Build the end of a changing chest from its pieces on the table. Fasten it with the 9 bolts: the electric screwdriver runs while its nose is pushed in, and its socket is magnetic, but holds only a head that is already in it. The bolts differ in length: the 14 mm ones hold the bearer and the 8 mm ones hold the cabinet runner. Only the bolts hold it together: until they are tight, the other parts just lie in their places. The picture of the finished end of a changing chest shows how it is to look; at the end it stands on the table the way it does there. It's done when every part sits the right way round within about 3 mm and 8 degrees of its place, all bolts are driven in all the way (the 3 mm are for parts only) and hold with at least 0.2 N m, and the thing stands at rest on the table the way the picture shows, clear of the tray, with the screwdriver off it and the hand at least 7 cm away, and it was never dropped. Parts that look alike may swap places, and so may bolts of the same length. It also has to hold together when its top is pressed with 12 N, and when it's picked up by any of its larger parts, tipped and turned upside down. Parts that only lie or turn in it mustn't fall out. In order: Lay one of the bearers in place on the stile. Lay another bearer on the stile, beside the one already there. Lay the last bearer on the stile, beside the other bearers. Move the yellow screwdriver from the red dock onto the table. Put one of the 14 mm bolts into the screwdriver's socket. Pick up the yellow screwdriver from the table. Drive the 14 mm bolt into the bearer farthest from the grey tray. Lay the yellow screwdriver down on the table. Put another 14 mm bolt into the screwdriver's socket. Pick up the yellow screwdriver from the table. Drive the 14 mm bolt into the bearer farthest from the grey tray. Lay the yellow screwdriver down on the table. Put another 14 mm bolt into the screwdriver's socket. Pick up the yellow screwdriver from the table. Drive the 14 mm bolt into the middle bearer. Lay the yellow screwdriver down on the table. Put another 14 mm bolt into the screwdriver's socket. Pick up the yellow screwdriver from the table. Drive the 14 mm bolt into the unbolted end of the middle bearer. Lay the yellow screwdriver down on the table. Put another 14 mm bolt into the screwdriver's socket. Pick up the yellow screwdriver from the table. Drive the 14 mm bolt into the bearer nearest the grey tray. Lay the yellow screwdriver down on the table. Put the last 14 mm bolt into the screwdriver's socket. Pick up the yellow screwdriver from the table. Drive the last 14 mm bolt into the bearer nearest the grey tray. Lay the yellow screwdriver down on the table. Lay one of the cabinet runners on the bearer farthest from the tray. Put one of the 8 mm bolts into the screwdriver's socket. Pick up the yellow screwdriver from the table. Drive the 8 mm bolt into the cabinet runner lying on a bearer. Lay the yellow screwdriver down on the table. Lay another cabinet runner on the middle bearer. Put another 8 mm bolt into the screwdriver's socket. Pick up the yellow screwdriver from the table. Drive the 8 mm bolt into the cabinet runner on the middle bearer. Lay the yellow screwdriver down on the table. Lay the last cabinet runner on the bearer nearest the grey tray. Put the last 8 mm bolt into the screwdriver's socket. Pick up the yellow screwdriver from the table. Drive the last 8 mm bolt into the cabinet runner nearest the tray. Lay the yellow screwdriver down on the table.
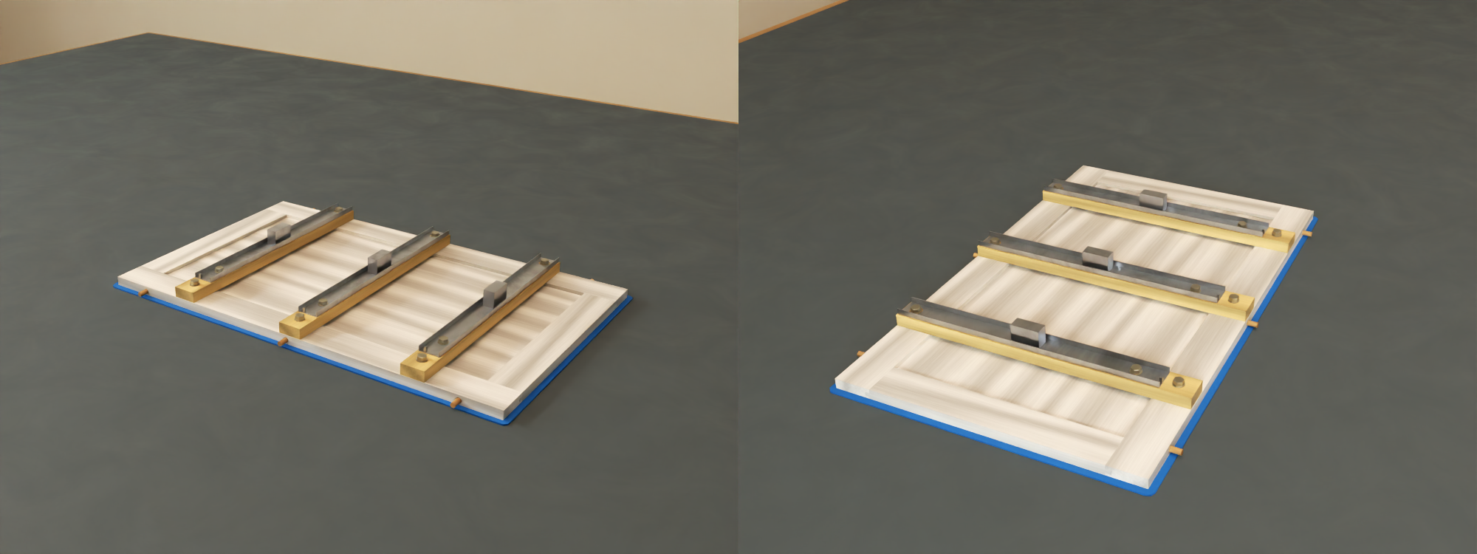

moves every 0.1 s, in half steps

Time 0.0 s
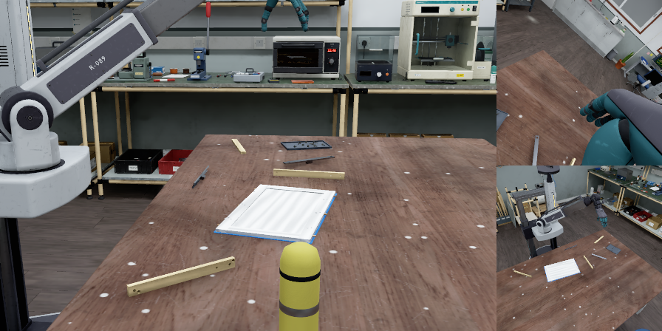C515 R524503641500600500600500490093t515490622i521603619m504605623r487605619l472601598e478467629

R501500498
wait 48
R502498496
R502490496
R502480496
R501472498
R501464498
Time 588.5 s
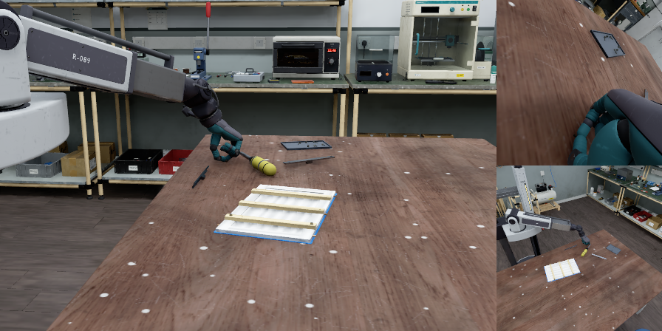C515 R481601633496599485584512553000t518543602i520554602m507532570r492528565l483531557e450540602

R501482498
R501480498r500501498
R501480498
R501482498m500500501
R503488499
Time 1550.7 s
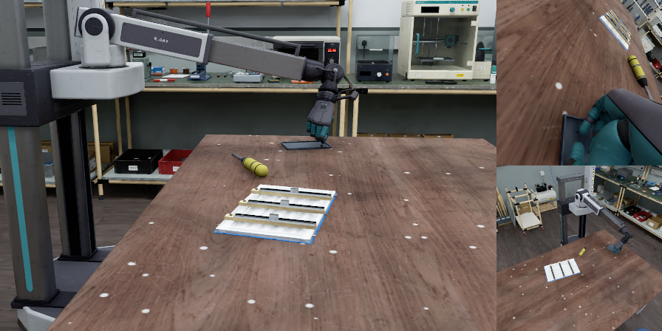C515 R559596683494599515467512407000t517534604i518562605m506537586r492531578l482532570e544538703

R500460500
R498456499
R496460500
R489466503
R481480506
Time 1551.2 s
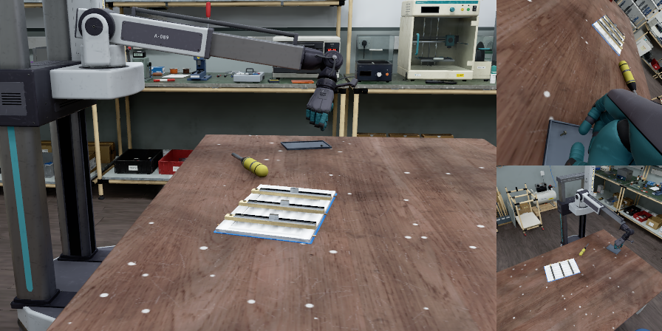C515 R558586684494599515467512407000t517534604i518562604m506537586r492531578l482532570e542529703

R475494510
R475508510
R483520507
R490526502
R496522498
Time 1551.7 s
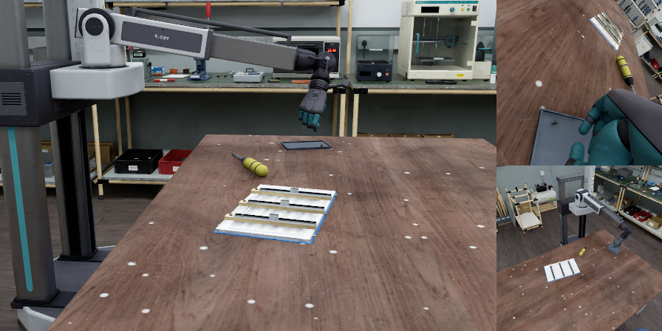C515 R553588686494599515467512407000t517534604i518562604m506537586r492531578l482532570e537531705

R499514497
hold
R501502498
hold
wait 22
R501498498
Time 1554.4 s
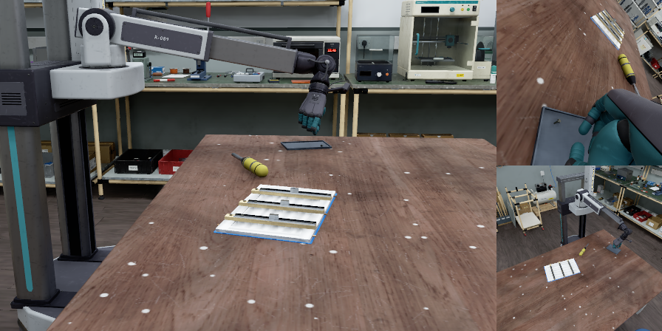C515 R553590686494599515467512407000t517534604i518562604m506537586r492531578l482532570e537532705

R501490498
R501482498500498500500
R500474496500494500500
R501474494500486500500
R500482491500478500500
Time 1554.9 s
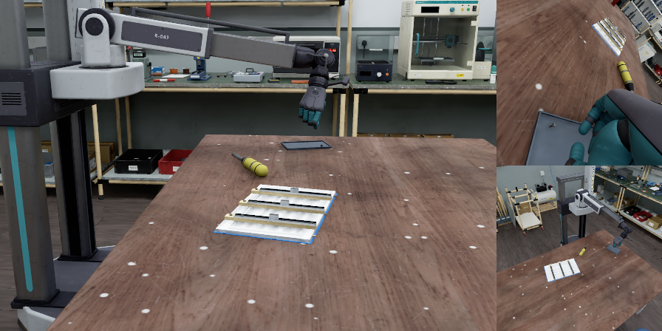C515 R553585685493599514471512405000t517534604i518562604m506537586r492531578l482532570e536528705

R499494488500472500500
R498500486500468500500
R498500486500468500500
R500500487500468500500
R500500487500466500500
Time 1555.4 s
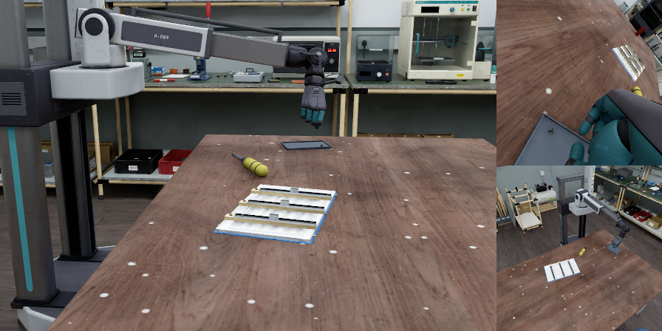C515 R553585682489599512502512401000t517534604i518562604m506537586r492531578l482532570e530527703

R497500487500466500500
R497500487500468500500
R500500487498468499500
R500500487499468497500
R498500486501468498500
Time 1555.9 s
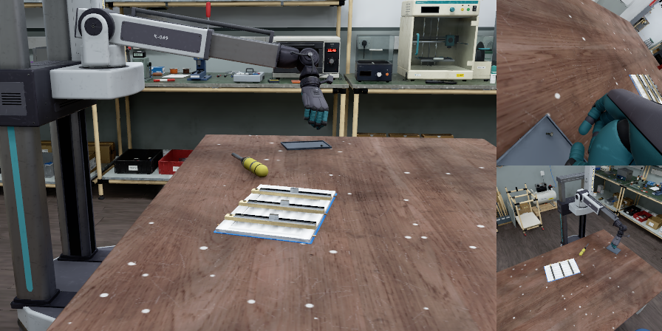C515 R552585678486599507533512406000t517534604i518562604m506537586r492531578l482532570e523527700

R498500486500468500500
R500500487500468500500
R502500487500468500500
R500502487501468498500
R499508488501472498500
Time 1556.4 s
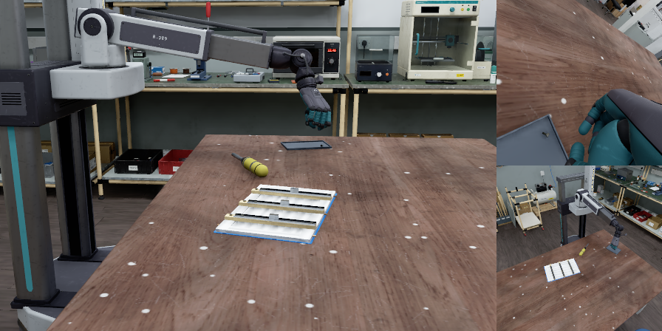C515 R552585675485599503559512420000t517534604i518562604m506537586r492531578l482532570e516527695

R500518491500480500500
R500526496500488500500
R499526497
R501518498
hold
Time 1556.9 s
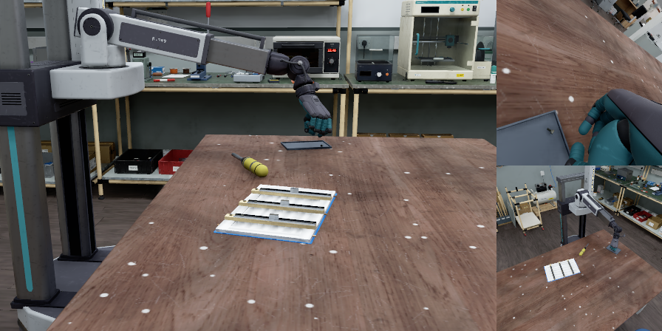C515 R552590674484599502565512425000t517534604i518562604m506537586r492531578l482532570e515532693

R501502498
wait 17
R504502502500498500500
R509506505500496500500
R515514510502494501500
R521520515502490501500
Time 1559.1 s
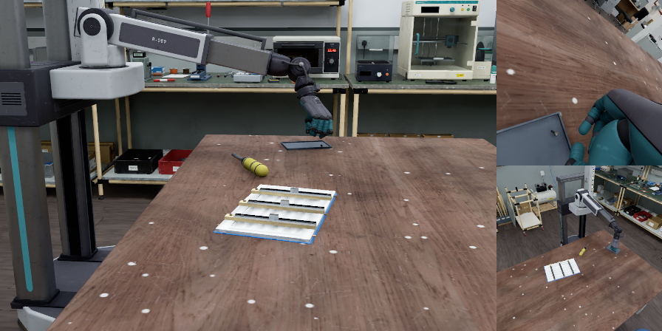C515 R553592675484599502567512426000t517534604i518562604m506537586r492531578l482532570e516533694

R521524515500488500500
R518526514500490500500
R513526509
R507522504500498500500
R500516500
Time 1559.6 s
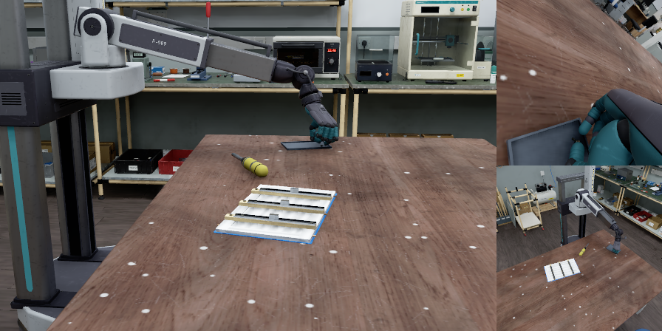C515 R558598678484599501572512431000t517534604i518562604m506537586r492531578l482532570e519539695

hold
R501504498
hold
Ri500501501
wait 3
Ri499502502
hold
R500504500
Ri499501501
Rt500501500i500499500
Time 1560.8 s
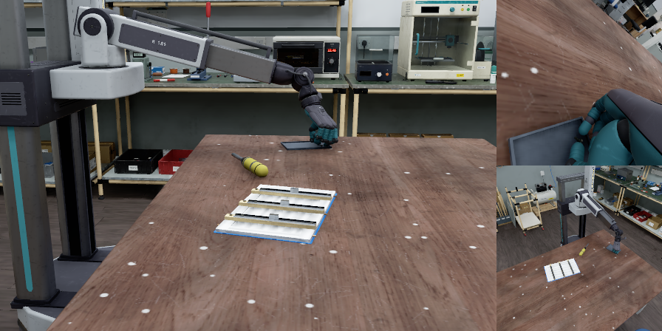C515 R557599678484599500572512431000t517534604i519561604m506537586r492531578l482532570e519540696

Rt501503499i501497499m500499498r500499498l501500499
Rt501506498i501495498m500498496r500499496l501499496
Rt501506498i501495498m500498496l502499496
R501502498t500505498i500496498m500498496r500499496l502499496
R501502498t500503499i500497499m500498496r500499496l502500496
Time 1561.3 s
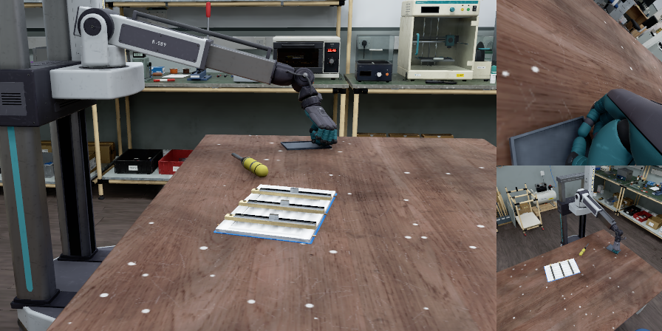C515 R557600678484599500572512431000t518541601i520555601m506534582r492530575l483531565e519540696

Rt500503499i500497499m500499496r500499496l501499496
R501502498t500503499i500497499m500499496r500499496l501499496
R501502498t500504499i501496499m500499496r500499496l500499496
R501504498t500504499m500499496r500499496
Rt500505498m500499496r500499496
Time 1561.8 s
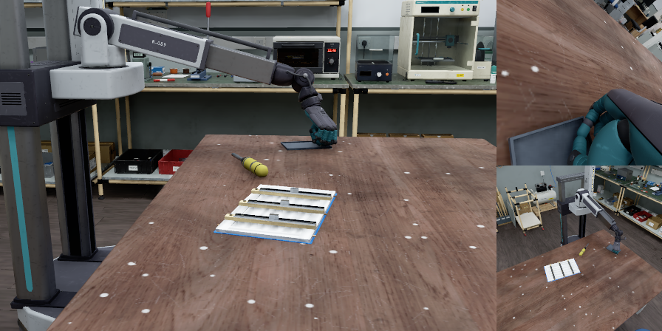C515 R557600678484599500572512431000t518542602i520553601m506533576r492529570l484530560e519540695

R500504500m501499496r500499496l500501498
Ri500496498m501500496r500500496
Rr500500496
Rm500501498l500501499
Rt501505497m500500498r500500497
hold
Ri501497499r500501498
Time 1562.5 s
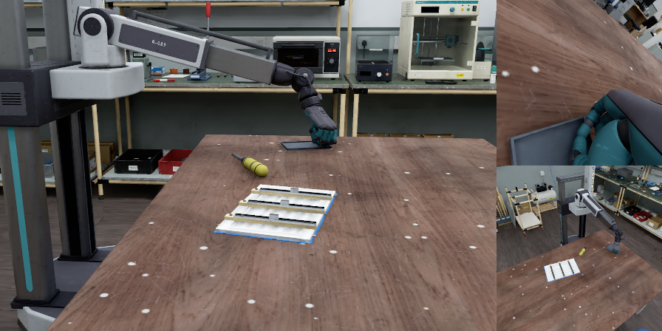C515 R557600678484599500572512431000t518542602i520553601m507532570r492528564l483531556e519540695

R501498498t501504498
R501492498i500498499
R501484498t500504498i500498499
R500480500
R500482500m500500501l501500501
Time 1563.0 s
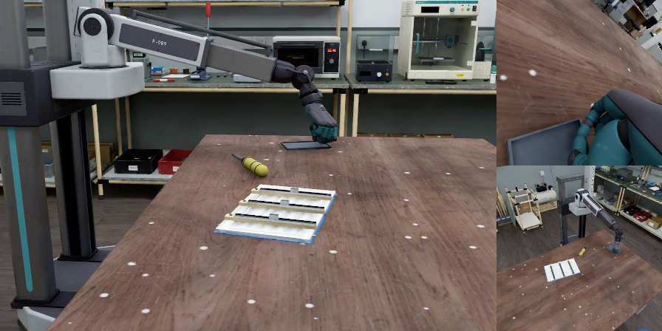C515 R557597678484599500572512431000t518542603i520553602m507532570r492529564l483531556e519538695

R501484498l501500502
R501488498
Rm500501501
Rr499500499
Rm499500501
Rl500500502
Rm500500501r500500499
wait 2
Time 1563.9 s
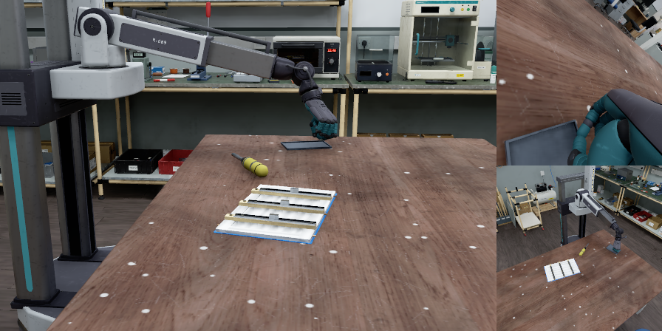C515 R557595678484599500572512431000t518542603i520553602m507532572r492529565l483531557e519536695

hold
R501496498i500498499
R501490498
R499482497
R496476495502498501500r500500499
R488476492504494500500
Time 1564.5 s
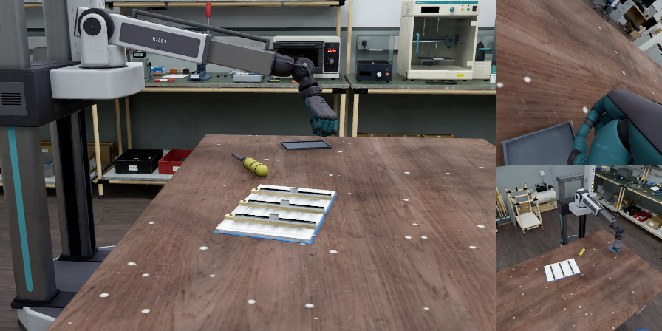C515 R557592678484599501572512431000t518542603i520553602m507533572r492529565l483531558e518533695

R480484486504490500500
R475492483504488500500
R472496479506488501500
R471500478506488501500
R472500479506486501500
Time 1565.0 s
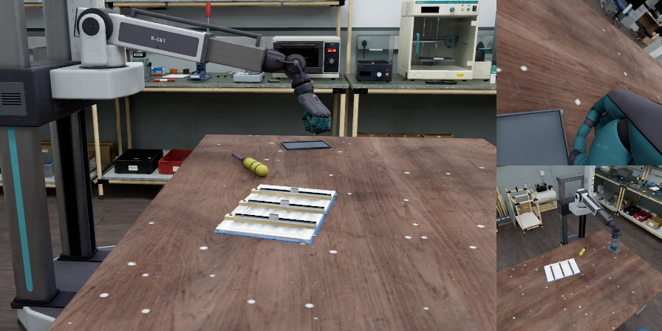C515 R550589674483599504579516440000t518542603i520553602m507533572r492529565l483531558e510530688

R471500478505486503500
R471500478505486503500
R469502477506486501500
R471500478506486501500
R469500477507486504500
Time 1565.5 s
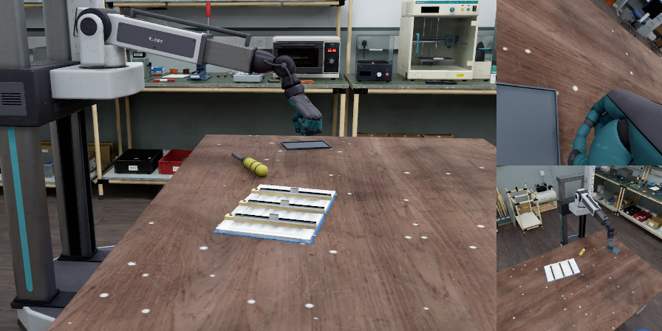C515 R543589669482598506585519451000t518542603i520553602m507533572r492529565l483531558e502529679

R469500477507484504500
R467500476505484503500
R469500477505484503500
R467502476507486504500
R467502476507486504500
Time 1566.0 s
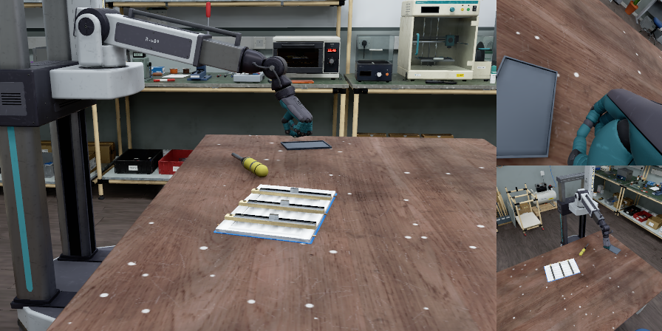C515 R533589663478597509591524466000t518542603i520553602m507533572r492529565l483531558e494529670

R467500476506484505500
R467500476506484505500
R467500476507484504500
R465500476507484504500
R464500475504482505500
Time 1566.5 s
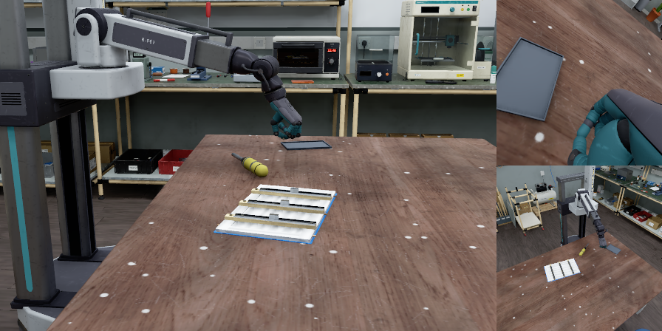C515 R524589657473596511594529482000t518542603i520553602m507533572r492529565l483531558e488528661

R464500473504482505500
R464500473506482505500
R462502474505482507500
R462502474505482507500
R462502474505482507500
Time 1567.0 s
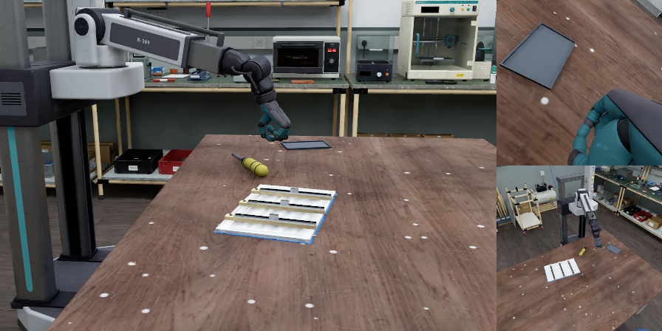C515 R513589650467594510594534499000t518542603i520553602m507533572r492529565l483531558e482528652

R463500472505482507500
R461500471507480508500i500498500
R458500472507480508500
R456500471504480509500
R455500470504478509500
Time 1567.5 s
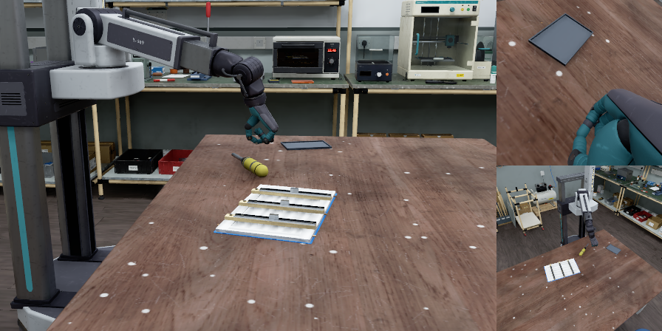C515 R502589642459591508590539518000t518543603i520554603m507533572r492529565l483531558e477528642

R456502468504478509500t501504497i501498498
R456502468504478509500
R457504469504478509500
R464506475504482509500
R477508484503488508500
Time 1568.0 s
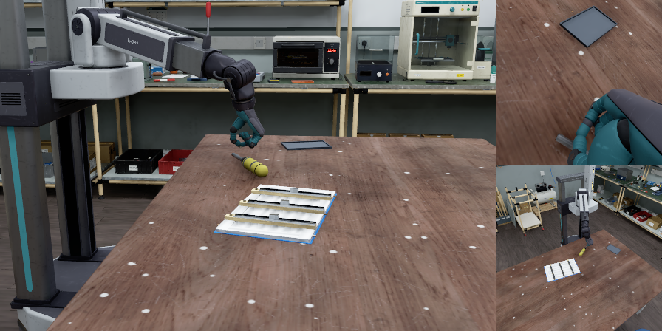C515 R490590634452587503582544537000t518543603i520554603m507533572r492529565l483531558e473529633

R488506492500494504500
hold
hold
hold
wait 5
R501502503499500502500
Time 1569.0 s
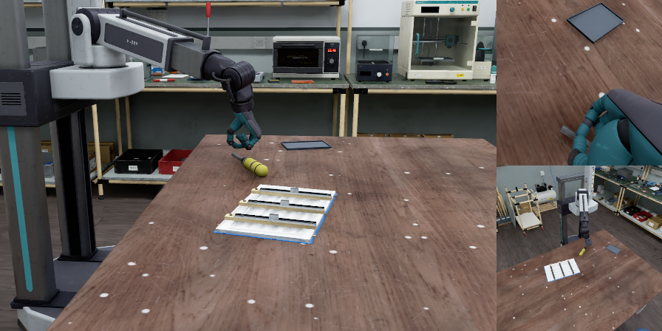C515 R488590633450587502580546539000t518543602i520554603m507533572r492529565l483531558e473530632

R499504506497500505500
R495504513495500511500
R494506520493500514500
R495506522494500517500
R494506524493500519500i500497499
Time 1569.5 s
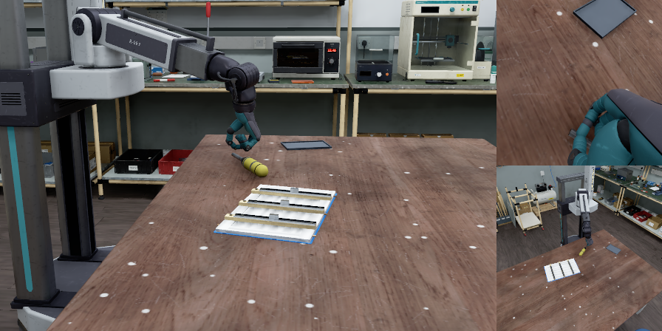C515 R486592637442581498575555536000t518543602i520554603m507533572r492529565l483531558e476531638

R494506524493500519500
R494508521493500514500
R495512518495500509500
R496518512497500505500
R499520506
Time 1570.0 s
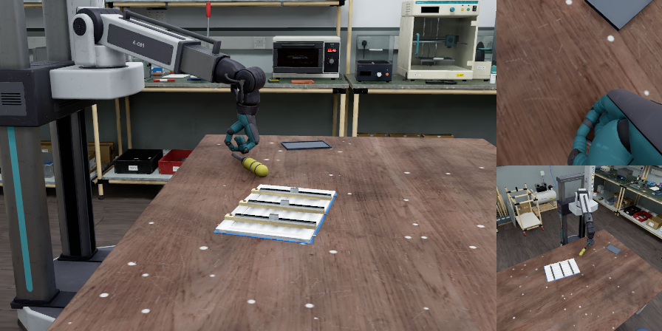C515 R484594642433574494569565533000t518543602i520554603m507533572r492529565l483531558e479533644

R502516501
R504510497
R503504495
hold
Rt500503498
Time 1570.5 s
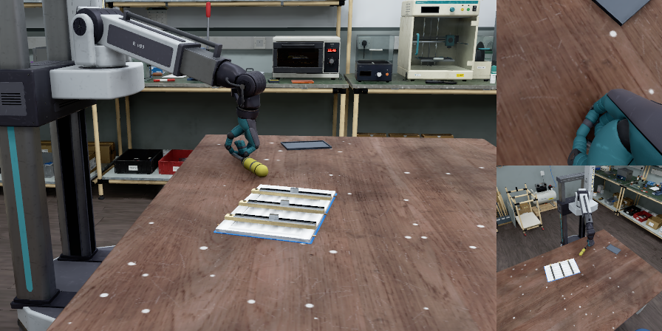C515 R484597641433574494568565533000t518543602i520554603m507533572r492529565l483531558e480535644

hold
Ri500497498
hold
hold
hold
Rt501504497i501496497
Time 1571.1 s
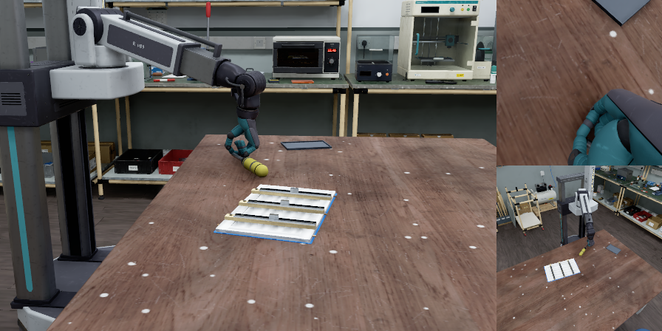C515 R484597641433574494568565533000t518543603i520554603m507533572r492529565l483531558e480535644

R503500499502500501500t501506497i501495497m500500499
R502500496l501500500
R502500496i501495497m500500498r499500498
R502500496t501506496
Rl501500500
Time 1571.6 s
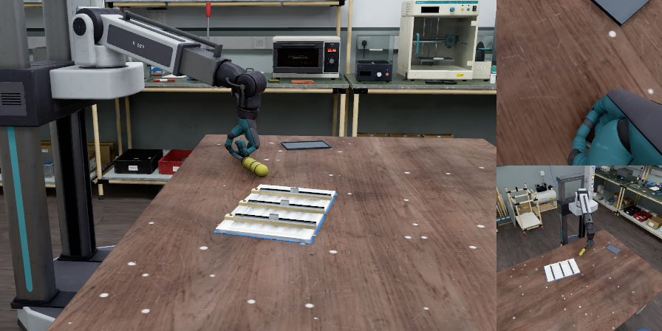C515 R484596641432574494568565534000t519543603i520553603m507533570r492529564l483531557e480535643

R502498496
hold
hold
R501500498504500493500
R501500498507500486500
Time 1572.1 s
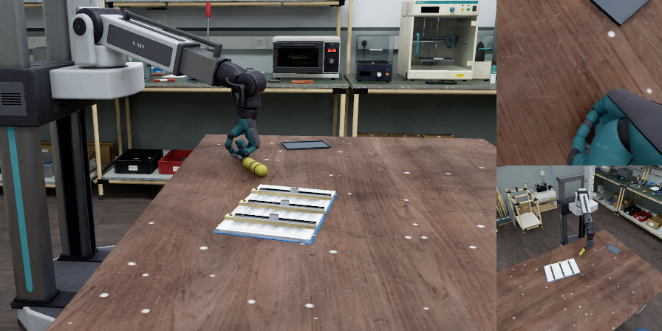C515 R485596641434575495569563534000t519543603i520553602m507533570r492529564l483531557e479535643

R499500497507500481500
R501502498508500479500
R503502499508500479500
R501500498510500480500
R499498497510500480500
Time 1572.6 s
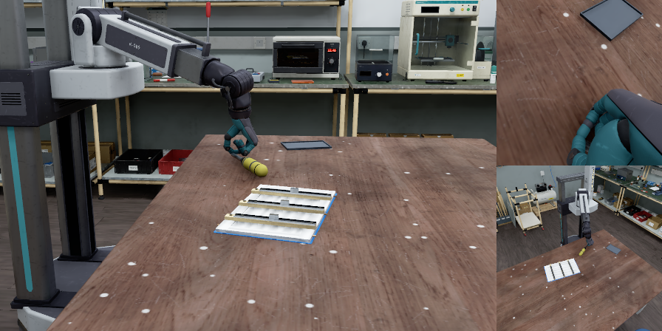C515 R485597641447585500578549538000t519543603i520553602m507533570r492529564l483531557e471534640

R499498497507500481500
R498500499507500481500
R498502499509500482500t499504497i500498499m500500501r500500499l501500501
R498502499510500480500m499500503r500501501l501500503
R500502500508500479500m499500505r500501502l501500504
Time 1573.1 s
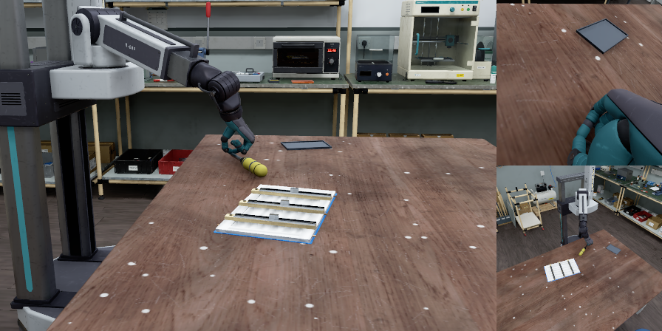C515 R485597641464593508586529542000t518543603i520553602m507533571r492529564l483531557e462535636

R503502499508500479500r500501503l501500504
R503500499509500482500t500505496
R501500498509502482500i501497498r499500499
R499500497507502481500t500506496i501496498m500500499r499500497l501500500
R497500496508500479500t500506495i501495497m500500498r499500496l501500499
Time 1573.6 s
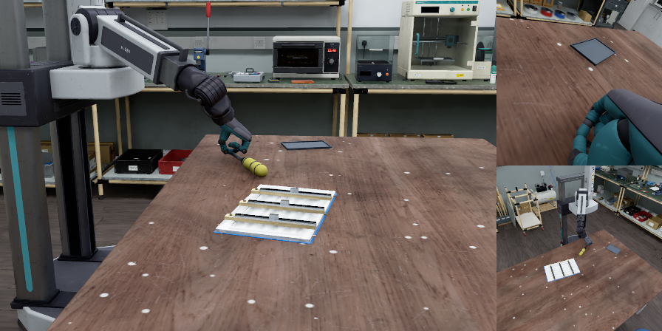C515 R486597641482597515590510543000t518543603i520554603m506533575r492530568l483531560e454538634

R499502497510500480500m500500497l500500498
R501502498509500482500m500500497r500500496
R501502498507500481500m500500497l501500499
R503502499508500479500l501500499
R503500499510500480500
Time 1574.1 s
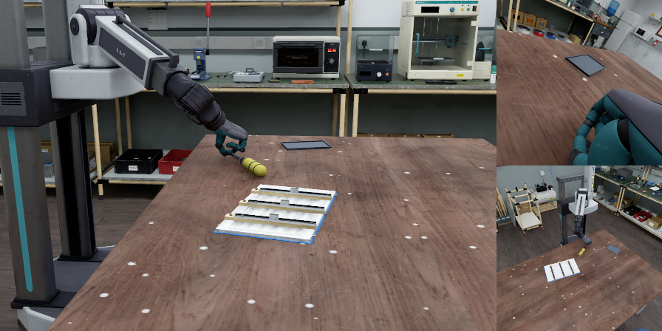C515 R486597641500597523590490543000t518543603i520553603m507533571r492529564l483531557e447542631

R501500498509500482500
R499500497509500482500r500500499
R499502497510500480500
R499504497508500479500
R501504498507500481500
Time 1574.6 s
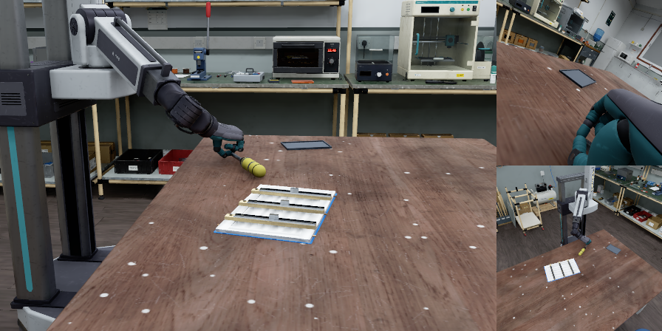C515 R486597641517594531586471542000t518543603i520553603m507533570r492529564l483531557e441548628

R502504501509500482500
R503502499509500482500
R503500499509500482500
R503500499510500480500
R501500498509500482500
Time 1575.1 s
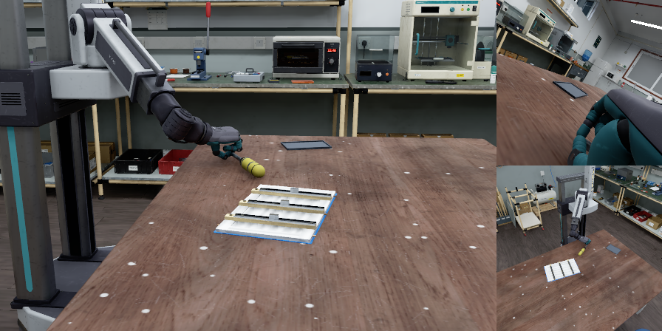C515 R487597641533586538579453539000t518543603i520553603m507533570r492529564l483531557e437555626

R499502497505500489500t500507495
hold
R503502499i501496498
hold
hold
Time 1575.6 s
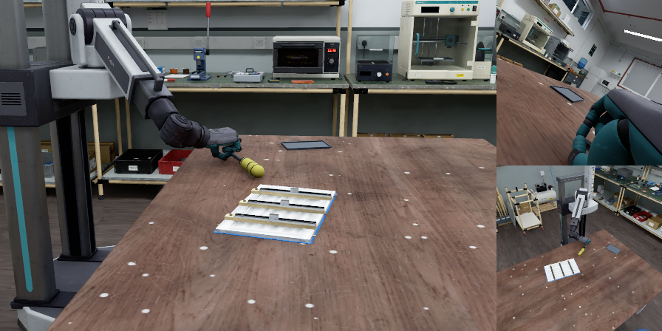C515 R487597641537584540577448538000t518543603i520553603m507533570r492529564l483531557e436558625

hold
hold
hold
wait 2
Rt500506495i500497498
R500502504t500505496i500498499
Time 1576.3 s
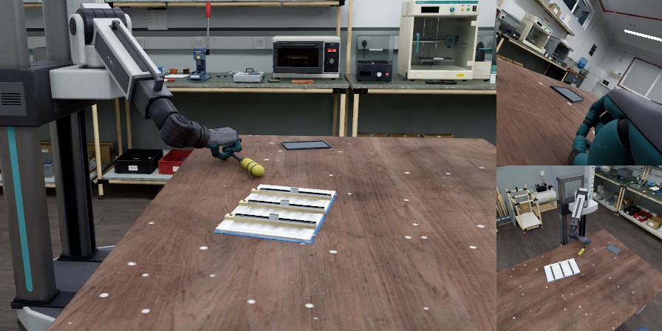C515 R487597641537584540577448538000t518543603i520553603m507533570r492529564l483531557e436558625

R498502508t500504497m500500501l501500501
R497500510t500503498i500499500m500500502r499500500l501500502
R497500510i500499499m500500504r499500502l501500504
R497500510t500501500i500499499m500500504r499500503l501500504
R497500510t500500501m500501505r500500503l501500504
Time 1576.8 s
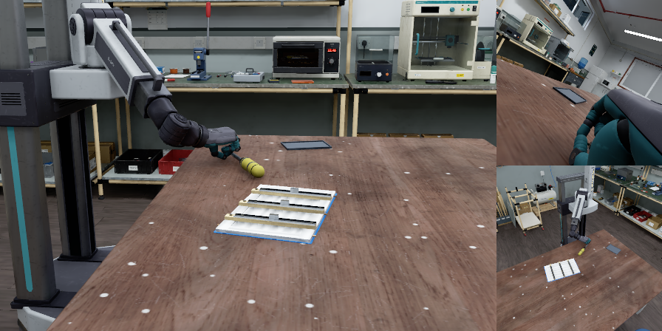C515 R486597644537584540577448538000t518544602i520553603m507532574r492529567l483531560e435557627

Rm500501504r500500502l501500504
R504500497m500501503r500500502
Rm500501502l500501503
Rm500500502
Rm500500502
hold
Rr499500500l501500501
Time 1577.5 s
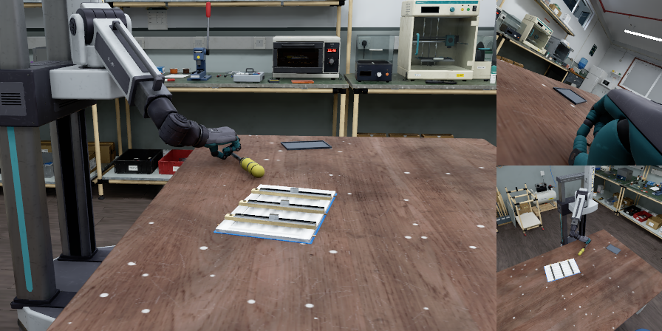C515 R486597643537584540577448538000t518544603i520553602m507533579r492529571l482531563e435557627

hold
Rl501500502
R500498500t500499500m500501501
R500492500t500497500i500502500m500501503r500501502l500501502
R502484501t500492501i499507501m500502506r500501503l500500504
R504476502t500490502i498509502m499502507r500502504l500500505
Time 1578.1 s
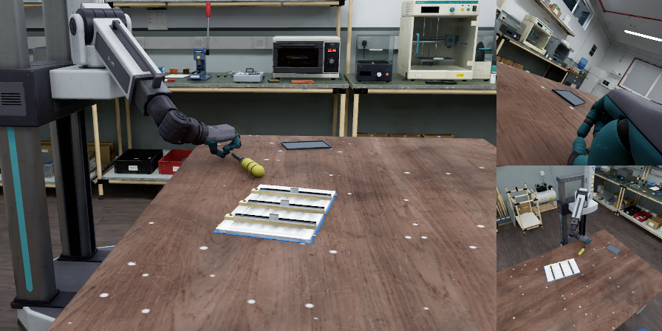C515 R485594644537584540577448538000t517539604i519557603m507535583r491530574l482531566e435556628

R509472500499500502500t500498501i499502501m500501503r500501503l500500504
R519476494495502504500t500498500i500502501m500501502r500501503
R528484485493502505500t500496500i499504501l501501502
R532490481493502505500t500491499i499508501
R533494479494502508500t499490500i498510501l500501501
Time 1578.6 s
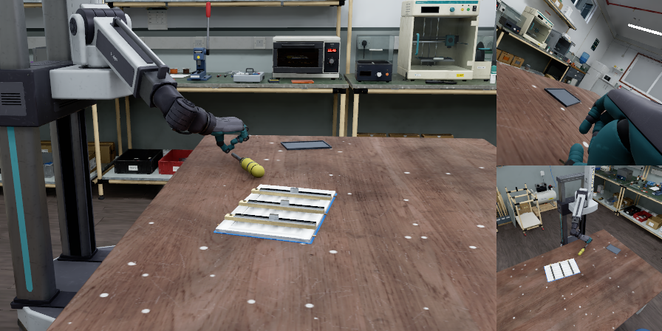C515 R491589640534587535579454539005t517530604i518565605m507536586r491532578l482531570e440549627

R533496479494502508500t499490502i498511501l500501501
R534496477492502507500t499492502i499509500
R534494477489502508500t500495501
R533494479491502509500
R531492478488504510500
